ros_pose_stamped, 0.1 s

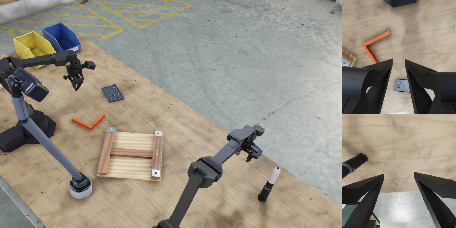R 575 -477 178, 19 -2 -98, 5 100 -1, 54. L 307 419 187, 0 1 -100, 25 97 1, 21. Camera -453 -778 1339, 59 43 -69, 66 -74 10
right_pose: {position: {x: 0.5750, y: -0.4773, z: 0.1777}, orientation: {x: 0.027, y: 0.995, z: -0.005, w: 0.093}}
right_gripper: {position: 0.0536}
left_pose: {position: {x: 0.3070, y: 0.4195, z: 0.1869}, orientation: {x: 0.125, y: 0.992, z: 0.003, w: 0.001}}
left_gripper: {position: 0.0206}

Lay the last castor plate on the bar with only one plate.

right_pose: {position: {x: 0.5583, y: -0.5210, z: 0.1802}, orientation: {x: 0.069, y: 0.993, z: -0.009, w: 0.093}}
left_pose: {position: {x: 0.3071, y: 0.4193, z: 0.1868}, orientation: {x: 0.126, y: 0.992, z: 0.003, w: 0.001}}
left_gripper: {position: 0.0203}
